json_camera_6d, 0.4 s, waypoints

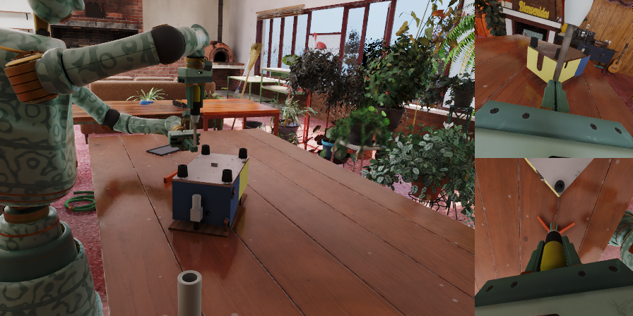R -142 -179 1202, -4 95 30, -69 19 -69, 33. L -153 -34 1258, 47 42 -78, -88 10 -47, 2. Base. Camera 459, 4 -96 -29
{"right": {"position": [-0.142, -0.179, 1.202], "rotation": [0.718, 0.237, -0.655, -0.695, 0.188, -0.694], "gripper": 0.033}, "left": {"position": [-0.153, -0.034, 1.258], "rotation": [0.114, -0.904, -0.413, -0.878, 0.104, -0.468], "gripper": 0.002}, "base": [0.000, 0.000, 0.000]}

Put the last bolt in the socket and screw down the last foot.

{"right": {"position": [-0.142, -0.179, 1.201], "rotation": [0.718, 0.242, -0.652, -0.694, 0.185, -0.696], "gripper": 0.022}, "left": {"position": [-0.153, -0.034, 1.258], "rotation": [0.112, -0.905, -0.410, -0.877, 0.104, -0.469], "gripper": 0.017}, "base": [0.000, 0.000, 0.000]}
